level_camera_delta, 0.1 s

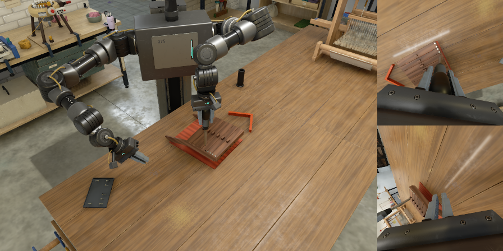R -208 892 797, 68 73 9, -73 68 -4, 9. L 50 759 887, 0 100 0, -98 0 -17, 35. Base. Camera 1008, -2 66 75, 100 3 0

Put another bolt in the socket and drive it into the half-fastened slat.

R466503491522531522501 L500499500500500500490 B500500500
